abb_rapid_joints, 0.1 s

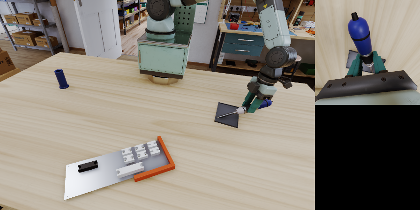R joints -81 65 -28 86 28 43 113, 261 428 817, 5 -14 -99, 94 35 0, 32. Camera 897 161 1247, -77 -16 -61, -23 97 3
MoveAbsJ [-80.8,64.7,-27.8,85.7,28.4,42.9,113.1], vmax, fine, tool0;
g_MoveTo 32.4;

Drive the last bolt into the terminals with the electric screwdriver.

MoveAbsJ [-79.8,63.8,-26.8,87.3,28.7,41.1,110.9], vmax, fine, tool0;
g_MoveTo 0.4;
